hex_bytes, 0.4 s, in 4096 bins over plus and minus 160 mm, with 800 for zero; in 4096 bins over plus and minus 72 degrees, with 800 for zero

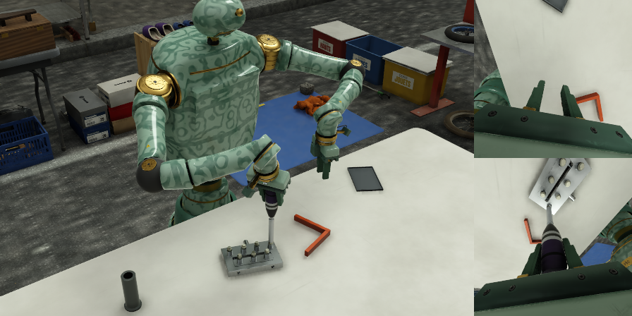R 90 929 1240, 16 94 29, -89 1 45, 37. L 274 1009 1493, 0 100 0, 30 0 -95, 32. Base. Camera 1132, -1 54 84, 100 1 0

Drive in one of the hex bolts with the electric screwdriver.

8058017F0800800800C07800800800800800800B4B800800800
